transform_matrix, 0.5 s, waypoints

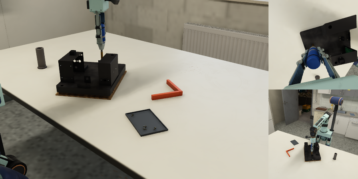R 615 27 182, 0 0 -100, -84 -54 -1, 36. Base. Camera -203 -953 514, 66 62 -42, 69 -73 0
matrix: 0.544 -0.839 0.005 0.615 -0.839 -0.544 0.002 0.027 0.001 -0.005 -1.000 0.182; gripper: 0.036
base: 0.000 0.000 0.000

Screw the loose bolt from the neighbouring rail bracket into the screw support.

matrix: 0.549 -0.836 0.000 0.615 -0.836 -0.549 -0.004 0.027 0.003 0.002 -1.000 0.192; gripper: 0.001
